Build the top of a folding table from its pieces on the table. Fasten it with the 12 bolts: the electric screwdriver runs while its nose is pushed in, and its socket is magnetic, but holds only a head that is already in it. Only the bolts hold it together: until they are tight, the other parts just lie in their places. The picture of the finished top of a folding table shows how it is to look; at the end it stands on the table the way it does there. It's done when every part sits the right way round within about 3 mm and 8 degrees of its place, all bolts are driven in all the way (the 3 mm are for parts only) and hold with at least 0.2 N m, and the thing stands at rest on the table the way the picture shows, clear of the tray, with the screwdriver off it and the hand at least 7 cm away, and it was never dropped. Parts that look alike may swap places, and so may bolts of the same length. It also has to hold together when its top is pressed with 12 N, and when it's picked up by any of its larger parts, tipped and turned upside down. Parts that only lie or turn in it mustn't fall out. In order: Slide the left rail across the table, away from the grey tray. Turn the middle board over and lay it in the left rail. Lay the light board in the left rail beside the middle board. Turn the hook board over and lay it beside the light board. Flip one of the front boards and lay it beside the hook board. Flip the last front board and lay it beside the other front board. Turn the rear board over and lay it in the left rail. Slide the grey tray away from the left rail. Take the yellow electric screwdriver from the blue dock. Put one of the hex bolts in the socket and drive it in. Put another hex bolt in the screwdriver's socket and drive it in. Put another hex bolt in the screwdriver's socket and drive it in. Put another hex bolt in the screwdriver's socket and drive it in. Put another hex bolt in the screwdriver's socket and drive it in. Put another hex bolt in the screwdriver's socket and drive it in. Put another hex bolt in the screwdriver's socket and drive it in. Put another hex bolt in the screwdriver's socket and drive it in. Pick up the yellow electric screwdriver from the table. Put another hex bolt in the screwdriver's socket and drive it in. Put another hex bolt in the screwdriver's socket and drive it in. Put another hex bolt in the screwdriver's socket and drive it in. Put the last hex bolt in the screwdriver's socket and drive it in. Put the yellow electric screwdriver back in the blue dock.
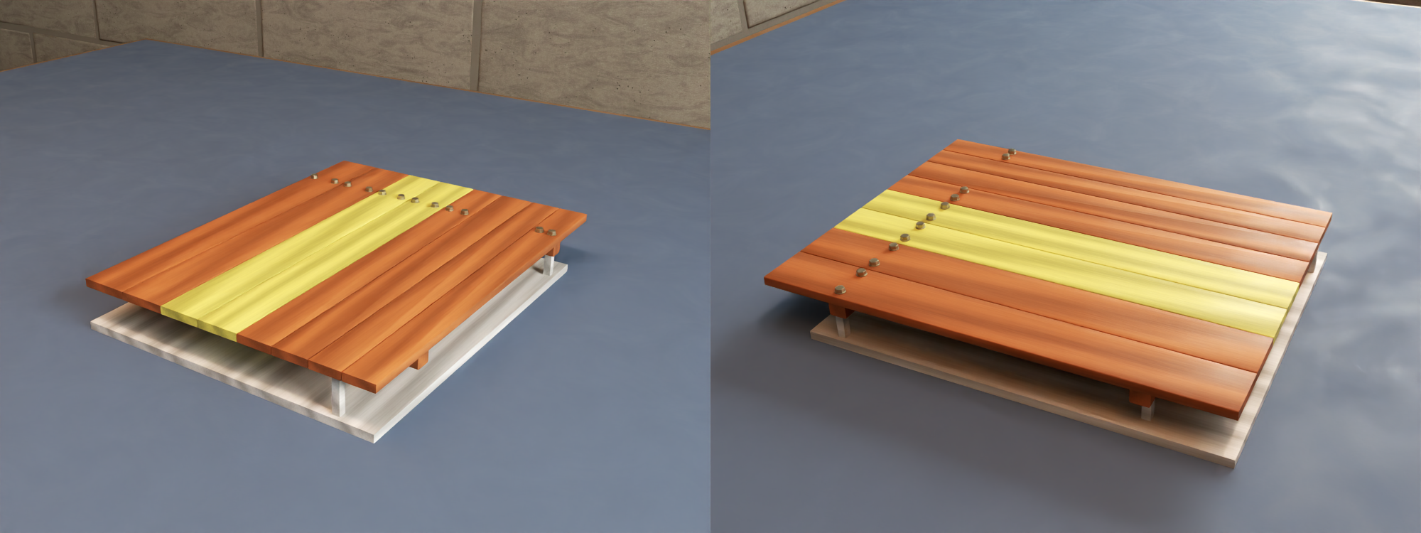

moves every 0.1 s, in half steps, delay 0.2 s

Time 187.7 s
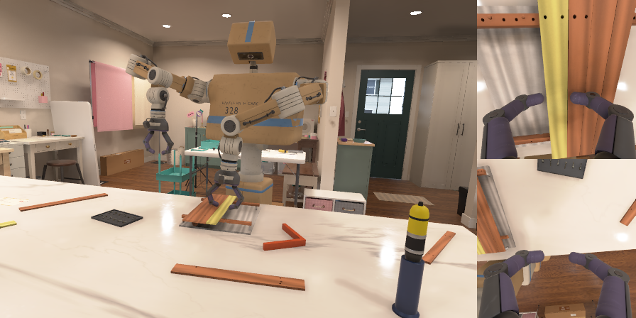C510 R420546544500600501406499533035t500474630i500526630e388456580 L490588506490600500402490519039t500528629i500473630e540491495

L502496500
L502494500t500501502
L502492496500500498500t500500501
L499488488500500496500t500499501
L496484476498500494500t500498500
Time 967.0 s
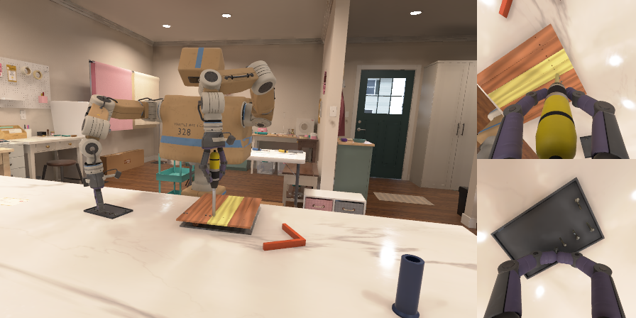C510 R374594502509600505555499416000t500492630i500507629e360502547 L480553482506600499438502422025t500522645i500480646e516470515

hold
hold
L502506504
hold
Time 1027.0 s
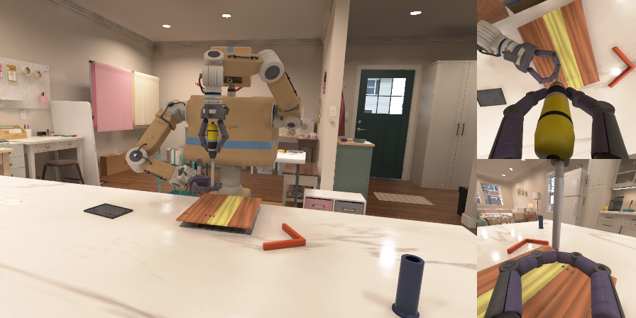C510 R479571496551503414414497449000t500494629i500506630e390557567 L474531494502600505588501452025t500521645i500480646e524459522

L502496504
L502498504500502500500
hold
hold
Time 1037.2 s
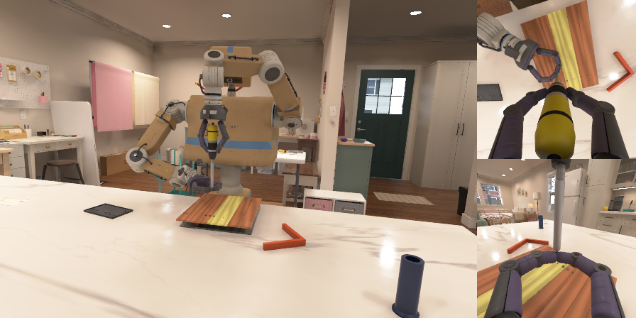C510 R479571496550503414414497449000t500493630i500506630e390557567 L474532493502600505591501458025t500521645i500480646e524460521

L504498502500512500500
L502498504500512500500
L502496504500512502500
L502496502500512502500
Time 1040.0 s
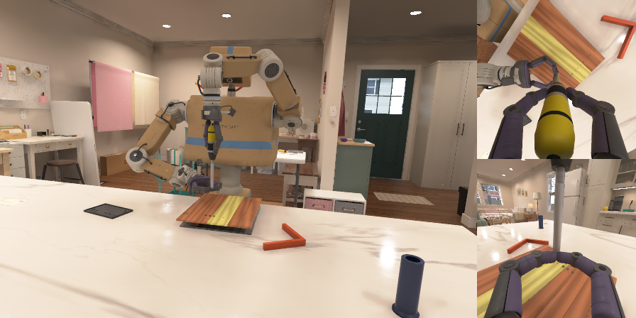C510 R479571496550503414414497449000t500493630i500506630e390557567 L474532495504600504553501415025t500521645i500480646e523458524

L504498502
Le488536475
hold
hold
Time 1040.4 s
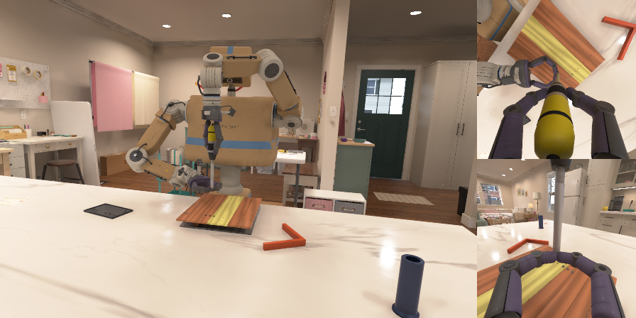C510 R479571496550503414414497449000t500493630i500506630e390557567 L474532495504600503554501416025t500521645i500480646e523458524

hold
hold
hold
hold
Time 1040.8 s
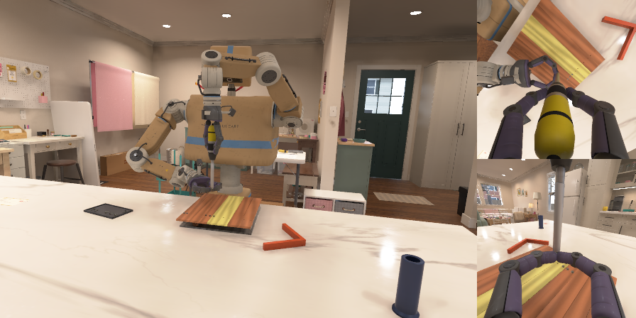C510 R479571496551503414414497449000t500493630i500506630e390556567 L474532495504600504554501416025t500521645i500480646e522462521

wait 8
L502496504
L502494504
hold
L504494502e502494506
hold
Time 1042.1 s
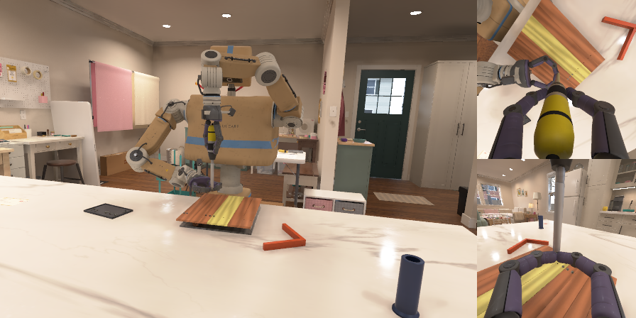C510 R479571496551503414414497449000t500493630i500506630e390556567 L474532495504600504554501416025t500521645i500480646e522462521

hold
L502496504
hold
hold
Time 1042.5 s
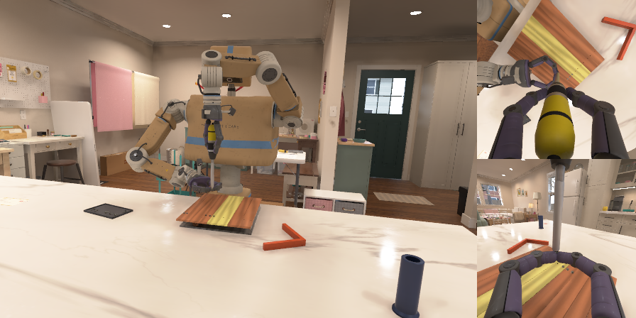C510 R479571496550503414414497449000t500493630i500506630e390556567 L474532495504600504554501416025t500521645i500480646e522461522

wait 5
R502498502
R502502502t500502499
R502504502
R502508502
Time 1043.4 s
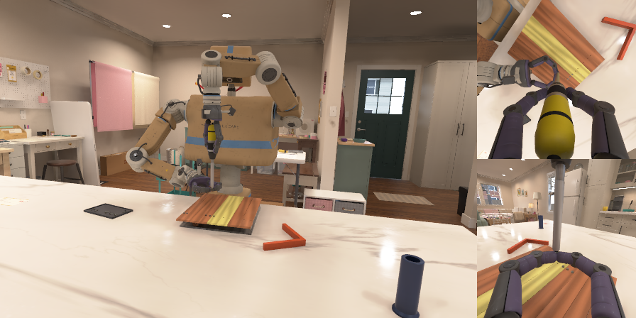C510 R479571496550503414414497449000t500493630i500506630e390556567 L474532495504600504554501416025t500521645i500480646e522461522

R502510502
R500510506
R499510508
R495508512
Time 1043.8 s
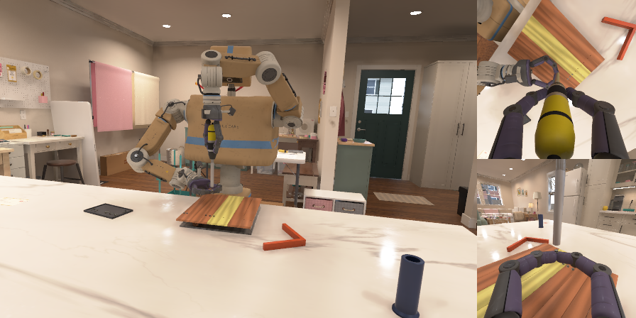C510 R479573496550503414414497449000t500493630i500506630e391557568 L474532495504600504554501416025t500521645i500480646e522461522

R495506514
R497502510
R498498506
hold
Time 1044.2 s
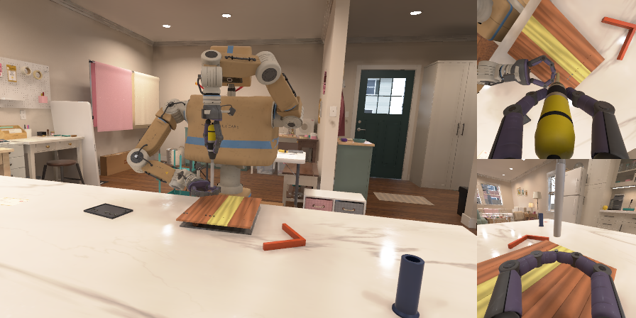C510 R478575498550503414414497449000t500493630i500506630e390558570 L474532495504600504554501416025t500521645i500480646e522461522

hold
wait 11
R504496500 L504496502500502502500
R506496500e505500490 L504494504500504502500
R512494499 L506494504500504502500e510492503
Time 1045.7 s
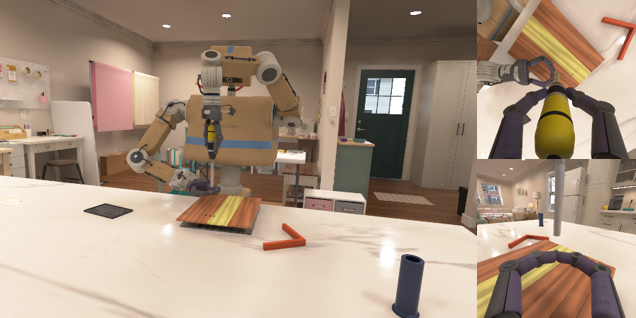C510 R477575498550503414414497449000t500493630i500506630e390558570 L474532495504600504554501416025t500521645i500480646e522461522

R514490499 L504494506500504502500
R516490497
R516490497
R512492499 L504496502
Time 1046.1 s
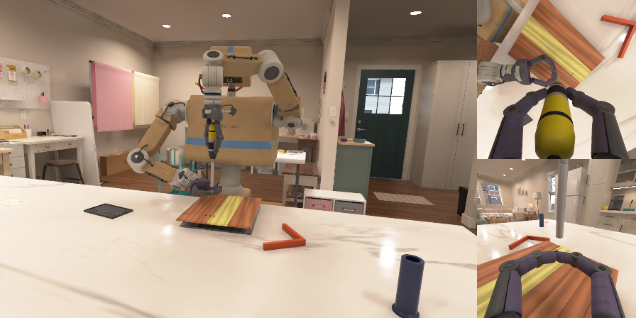C510 R479574498551503414414497449000t500493630i500506630e391558568 L474531496503600504552502415025t500521645i500480646e524459522

R508494499
hold
hold
hold
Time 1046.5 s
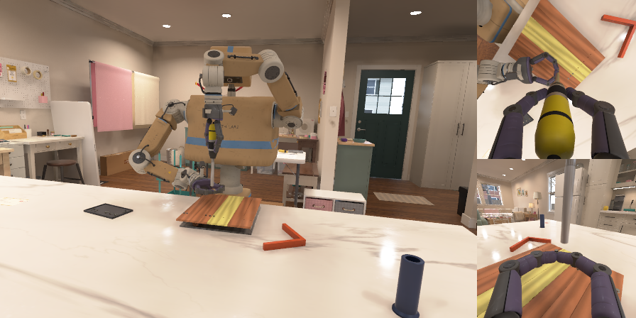C510 R482573497550503414414497449000t500493630i500506630e393559568 L474531496503600504552502414025t500521645i500480646e524459522

Ri500495496
hold
R502496502
Ri500494496
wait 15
Rt500502498
hold
Ri500495497
hold
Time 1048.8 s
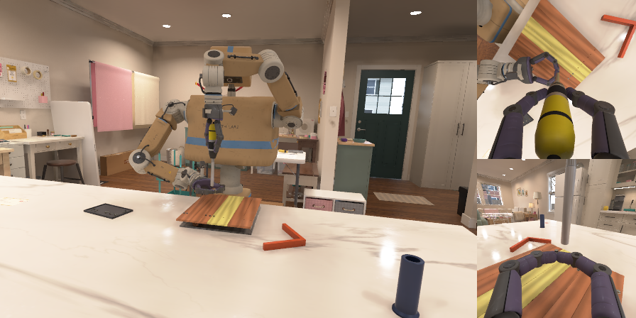C510 R482573497550503414414497449000t500493630i500506630e393559567 L474531496503600504552502414025t500521645i500480646e524459522

Rt500503499
hold
hold
hold
hold
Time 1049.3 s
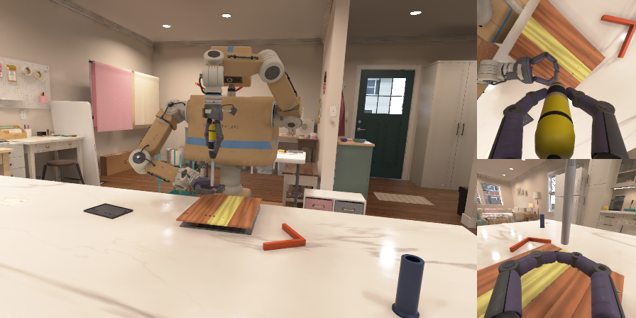C510 R482573497550503414414497449000t500493630i500506630e393559567 L474531496503600504552502414025t500521645i500480646e524459522

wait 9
R502498502
R502500502
R500502504
R497502508
R495500510
R493498511498498500500
R493498509498492500500
